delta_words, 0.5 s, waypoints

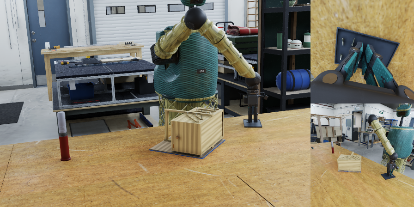R 534 598 2092, 1 100 0, -22 0 -97, 10. Base. Camera 626, -1 22 97, 100 5 0

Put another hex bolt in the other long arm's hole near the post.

R right 1 down 7 near 1 B500500500
